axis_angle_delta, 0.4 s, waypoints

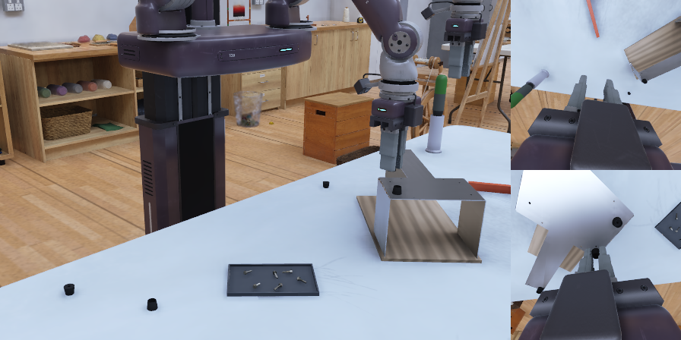R 495 -8 918, 0 0 -100, 1 -100 0, 14. L 429 374 1041, 1 0 -100, 1 -100 0, 34. Base. Camera 1001 -878 1231, -67 67 -32, 71 71 1

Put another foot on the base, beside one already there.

right position: 0.0 0.0 -1.9; rotation: 0.80 0.43 0.43 0.2; gripper: 0.0
left position: 0.0 0.0 0.0
